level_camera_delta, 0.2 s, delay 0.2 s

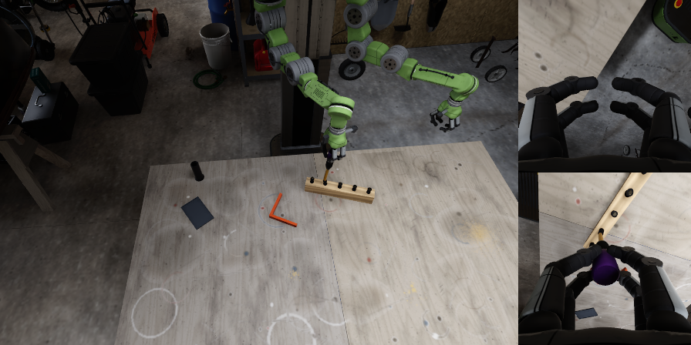R 230 1015 802, -1 100 -3, 38 -3 -93, 6, tips 20 -11 144, 18 11 145, -18 11 145, -18 -13 145. L 797 1149 1062, 0 100 1, -54 -1 84, 16, tips 18 16 131, 18 -16 131, -18 -16 131, -18 16 131. Base. Camera 1286, -5 81 58, 100 7 0

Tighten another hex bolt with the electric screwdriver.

R498497501502500499494t499513493i500477488m500478489r500524489 L500501498500500500499t500500500i500500500m500500500r500500500 B500500500
